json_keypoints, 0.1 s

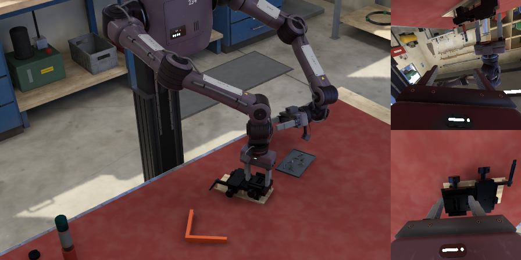R 543 -16 74, 0 0 -100, -91 -41 0, 61. L 423 156 160, -16 -99 4, 92 -14 36, 87. Base. Camera 1617 -1002 1263, -68 47 -56, 59 80 -5
{"right": {"points": [542.4, -16.2, 194.2, 579.6, 0.3, 74.3, 506.0, -33.1, 74.1]}, "left": {"points": [442.6, 274.5, 155.6, 472.7, 148.9, 179.2, 374.3, 163.4, 140.6]}, "base": [0.0, 0.0, 0.000]}

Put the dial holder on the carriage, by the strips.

{"right": {"points": [542.0, -16.1, 218.2, 579.0, 0.5, 98.3, 505.5, -32.9, 98.2]}, "left": {"points": [442.7, 274.4, 155.5, 472.9, 148.7, 179.0, 374.4, 163.2, 140.5]}, "base": [0.0, 0.1, 0.000]}
